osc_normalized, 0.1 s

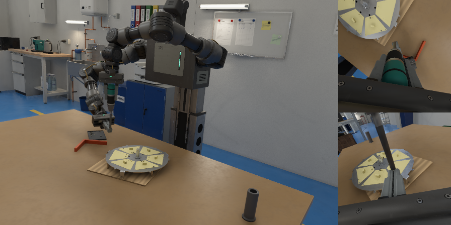R 498 -63 883, 33 91 -24, 94 -34 -1, 1. L 501 -52 1052, 1 0 -100, 62 -79 1, 36. Base. Camera 1362 953 1353, -77 -58 -26, -61 79 7

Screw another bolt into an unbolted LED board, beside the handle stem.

[0.000, 0.000, 0.000, 0.000, 0.000, 0.000, 1.00, 0.002, 0.000, -0.001, 0.001, 0.005, 0.194, 1.00, 0.000, 0.000, 0.000]
